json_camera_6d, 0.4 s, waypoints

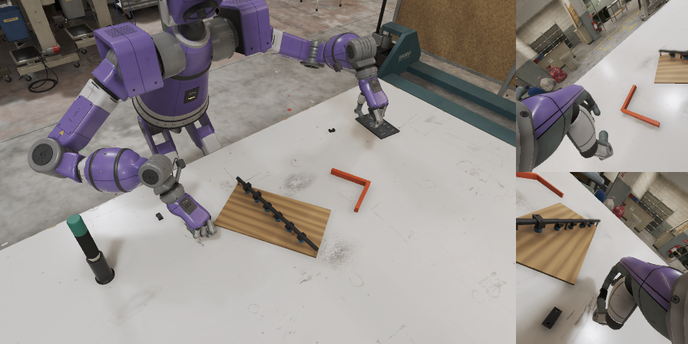R -162 170 997, -2 72 69, 84 39 -39, 9, tips 18 30 106, 18 64 108, 7 45 63, -10 43 55. L 339 -155 1124, 0 72 69, -46 -62 64, 20, tips 16 -23 106, 17 -71 107, 6 -44 74, -10 -41 66. Base. Camera 1596, 1 -72 -69
{"right": {"position": [-0.162, 0.170, 0.997], "rotation": [0.548, -0.570, 0.612, 0.836, 0.388, -0.387], "gripper": 0.009, "thumb": [0.018, 0.030, 0.106], "index": [0.018, 0.064, 0.108], "middle": [0.007, 0.045, 0.063], "ring": [-0.010, 0.043, 0.055]}, "left": {"position": [0.339, -0.155, 1.124], "rotation": [-0.888, 0.317, -0.335, -0.461, -0.617, 0.638], "gripper": 0.020, "thumb": [0.016, -0.023, 0.106], "index": [0.017, -0.071, 0.107], "middle": [0.006, -0.044, 0.074], "ring": [-0.010, -0.041, 0.066]}, "base": [0.000, 0.000, 0.000]}

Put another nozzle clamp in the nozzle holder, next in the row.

{"right": {"position": [-0.097, 0.142, 1.015], "rotation": [0.142, -0.687, 0.713, 0.990, 0.106, -0.095], "gripper": 0.000, "thumb": [0.018, 0.036, 0.104], "index": [0.018, 0.058, 0.105], "middle": [0.007, 0.044, 0.063], "ring": [-0.010, 0.042, 0.056]}, "left": {"position": [0.339, -0.155, 1.124], "rotation": [-0.888, 0.316, -0.335, -0.461, -0.617, 0.638], "gripper": 0.020, "thumb": [0.016, -0.023, 0.106], "index": [0.017, -0.071, 0.107], "middle": [0.006, -0.044, 0.074], "ring": [-0.010, -0.041, 0.066]}, "base": [0.000, 0.000, 0.000]}
